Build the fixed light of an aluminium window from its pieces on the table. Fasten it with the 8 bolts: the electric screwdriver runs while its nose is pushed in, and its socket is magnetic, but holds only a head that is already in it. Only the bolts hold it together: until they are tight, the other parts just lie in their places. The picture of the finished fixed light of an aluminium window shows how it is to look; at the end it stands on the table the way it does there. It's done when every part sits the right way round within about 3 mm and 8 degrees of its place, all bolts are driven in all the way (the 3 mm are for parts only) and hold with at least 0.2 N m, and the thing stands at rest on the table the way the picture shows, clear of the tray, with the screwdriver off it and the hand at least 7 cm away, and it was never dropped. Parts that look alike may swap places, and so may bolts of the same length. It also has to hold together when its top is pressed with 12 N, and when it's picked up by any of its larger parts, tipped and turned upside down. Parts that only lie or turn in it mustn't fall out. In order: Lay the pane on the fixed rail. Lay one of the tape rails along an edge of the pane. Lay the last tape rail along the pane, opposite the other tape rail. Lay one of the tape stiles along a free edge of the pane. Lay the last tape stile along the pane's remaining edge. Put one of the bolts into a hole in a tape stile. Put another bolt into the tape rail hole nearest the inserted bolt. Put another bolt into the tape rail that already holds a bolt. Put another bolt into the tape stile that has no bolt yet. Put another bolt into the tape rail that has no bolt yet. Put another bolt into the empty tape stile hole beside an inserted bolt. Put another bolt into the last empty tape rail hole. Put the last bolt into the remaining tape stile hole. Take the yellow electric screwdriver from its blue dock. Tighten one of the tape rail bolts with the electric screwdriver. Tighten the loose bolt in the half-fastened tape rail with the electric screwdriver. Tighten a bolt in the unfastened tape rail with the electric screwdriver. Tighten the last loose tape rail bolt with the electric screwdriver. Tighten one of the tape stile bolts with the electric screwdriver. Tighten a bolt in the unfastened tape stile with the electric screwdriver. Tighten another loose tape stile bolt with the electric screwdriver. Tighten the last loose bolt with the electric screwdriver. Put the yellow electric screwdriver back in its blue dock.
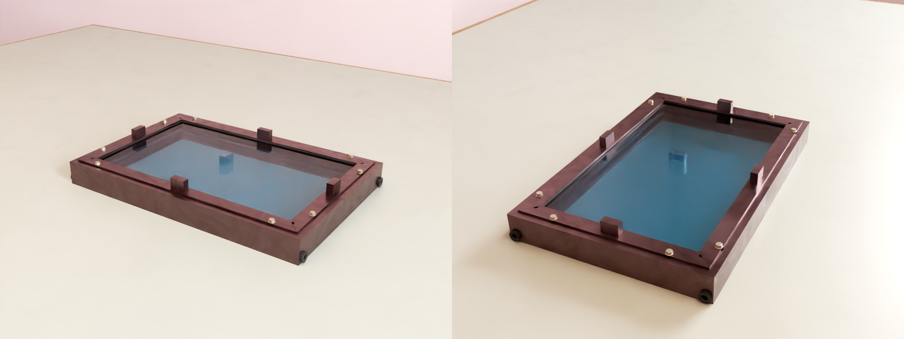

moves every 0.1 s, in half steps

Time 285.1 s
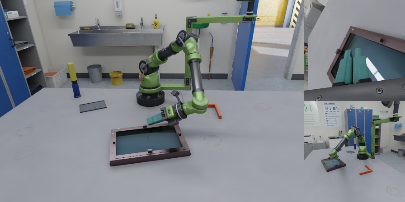C527 R495620446411541519541556572006e538547495

R580486509557480509500e515530488
R582486513559482509500e521536492
R582492515559484509500e527544493
R580502517557486509500e529552493
R562520513545490507500
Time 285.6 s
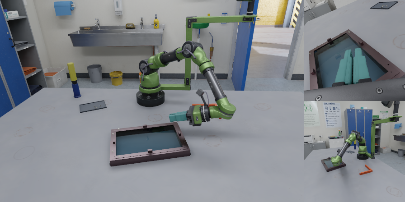C527 R518619449405523521524511596006e544557493

R539540508531494505500
R521540504518498502500
R506526501
R500512500502500500500
hold
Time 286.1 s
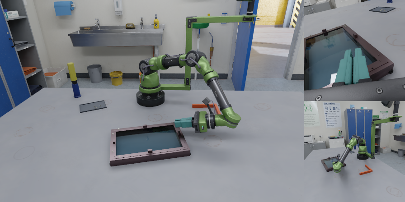C527 R522626450404519522523500597006e548568492

hold
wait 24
R500500502
R501502506
R502504514
R503508528e496484502
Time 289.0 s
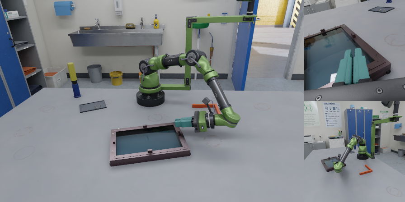C527 R522627452404519522523500597006e548567492

R504512536e492482499
R503512528
R504510516e493498493
R503510506
R500510502
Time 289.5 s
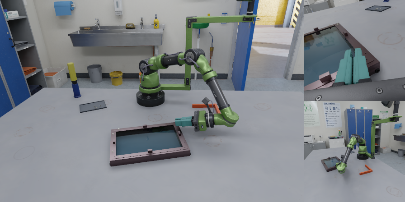C527 R523630458404519522523500597006e546565492

R502508500
R502504500
R500504500
R500504500
R502504500
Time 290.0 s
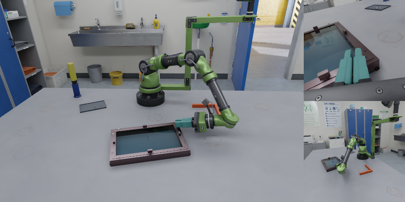C527 R523631458404519522523500597006e546566491

R502504500
R500504500
R500504500
hold
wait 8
R500502500
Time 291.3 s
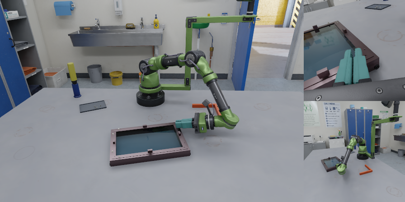C527 R523632457404519522523500597006e547567491

R500502500500500500517
hold
hold
hold
hold
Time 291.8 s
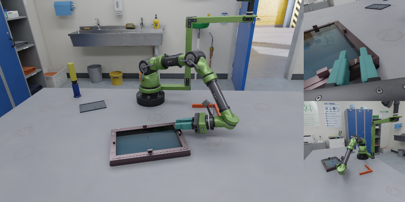C527 R523632457404519522523500597023e547567491

hold
hold
hold
hold
hold
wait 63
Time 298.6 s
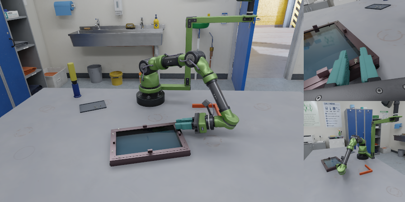C527 R523632457404519522523500597023e547567491

R500494500
R498484500
R494464501498500498500
R488446499492502499500
R471454497477504497500
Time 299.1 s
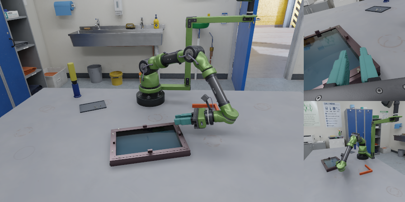C527 R522625458405520522523503597023e545560493

R451474496463508494490
R437488493453512491500
R431496494446516488500
R429502498442520487500
R426504501440522487500
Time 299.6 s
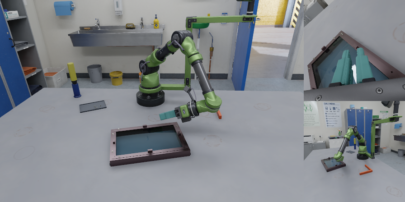C527 R504621457410538521537542583013e530543492

R426502505442524487500
R428502508444528486500
R429504512446530486500
R431506516446532486500
R434506520448534486500
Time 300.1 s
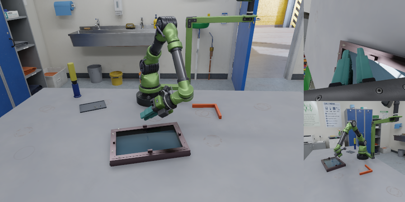C527 R484623460421559517561570538013e514529498

R434504522450536486500
R434504524452538485500
R435504528454540483500
R437504531456542483500
R440506535458544483500
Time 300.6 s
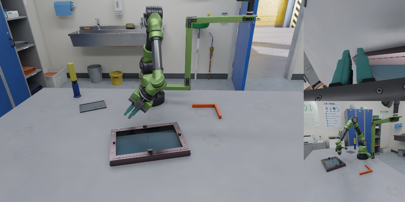C527 R466624467437576512574564480013e501520509

R442506537460544483500
R442502539462546482500
R444500541464548482500
R445498543467550480500
R447496546469550479500
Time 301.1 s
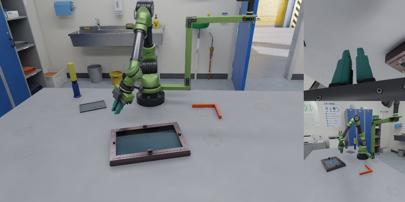C527 R450625479456590506561535429013e491514523

R449496550471550479500
R450496554473552479500
R448498558477554478500
R449500560479554478500
R449500562481554478500
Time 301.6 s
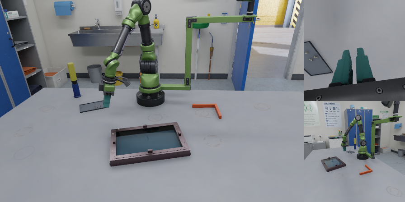C527 R436625495477597500521505402013e487513533

R451500568485556476500
R454498572487556475500
R454500574489556475500
R454502576491556473500
R459506577495554472500
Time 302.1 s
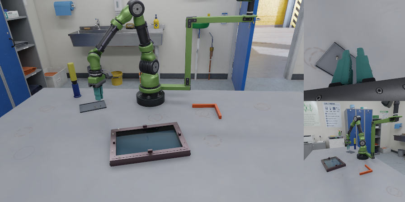C527 R423624515500600493467493406013e479514530

R462512575497550476500
R471526560500538482500
R483540540500524486500
R492536521501512492500
R499522506
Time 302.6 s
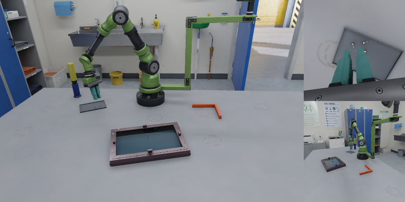C527 R417632529514598489438500421013e462521522

R500510500500502502500
hold
hold
hold
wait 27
R502502500
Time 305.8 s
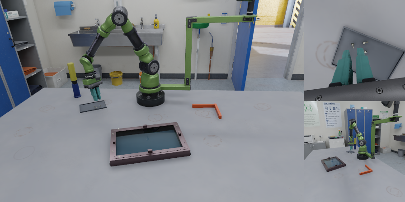C527 R417633529513599489438500422013e462521522

R504504498
R509510493
R517522488
R520530484
R515526488
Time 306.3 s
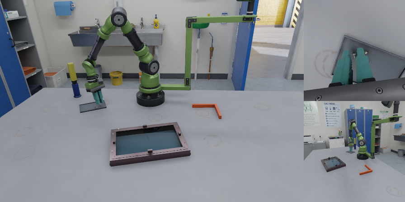C527 R421638526513599489438500422013e461522520

R509520493
R506514497
R504512500
R502510502
R500506502
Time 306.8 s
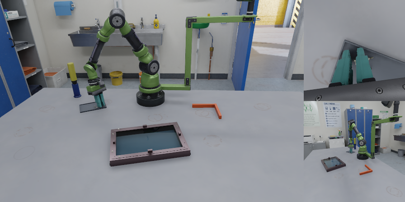C527 R422642525513599489438500422013e459523519

R500504502
R500504500
R500504500
R500504500500500500487
hold
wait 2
